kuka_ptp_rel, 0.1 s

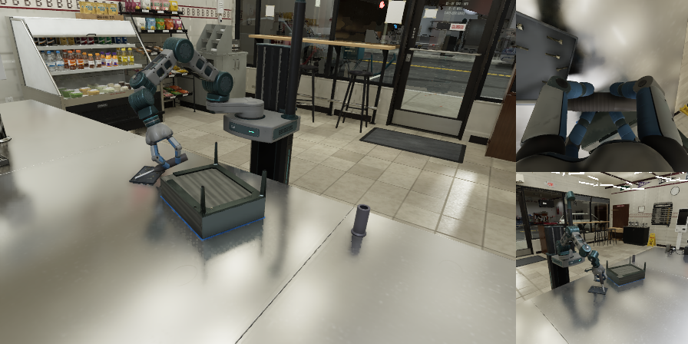R joints 38 -33 48 88 -39 48 -75, 594 11 827, -12 43 -90, -10 89 44, 44, tips 0 -31 155, 31 0 155, 0 31 155, -31 0 155. Torso joints 566. Base. Camera 1423 970 1358, -76 -50 -41, -57 82 5

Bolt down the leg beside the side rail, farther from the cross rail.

PTP_REL {A1 0.67, A2 -1.15, A3 -1.44, A4 1.79, A5 0.76, A6 -0.66, A7 -0.35}
GRIP(28.8)
SET_ring({ring_x 0.0, ring_y -1.0, ring_z 0.0})
